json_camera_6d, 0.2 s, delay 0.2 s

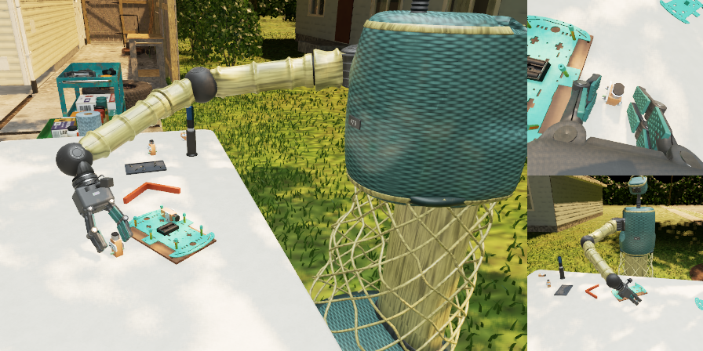R -377 159 1003, 48 87 -13, -68 28 -68, 56. Base. Camera 599, 3 -92 -40
{"arm": {"position": [-0.377, 0.159, 1.003], "rotation": [0.554, -0.415, -0.722, -0.679, 0.277, -0.680], "gripper": 0.056}, "base": [0.000, 0.000, 0.000]}

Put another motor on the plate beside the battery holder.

{"arm": {"position": [-0.380, 0.163, 1.010], "rotation": [0.381, -0.656, -0.651, -0.679, 0.279, -0.679], "gripper": 0.056}, "base": [0.000, 0.000, 0.000]}
